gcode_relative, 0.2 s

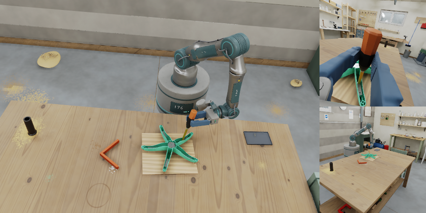R 437 22 165, 36 -93 -1, -93 -36 -10, 31. Base. Camera 1503 -129 1283, -71 -1 -70, -6 100 6

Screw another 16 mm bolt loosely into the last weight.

G91 G1 X-7.9 Y8.2 Z-3.5 A-3.1 B-3.6 C0.3 S21.8
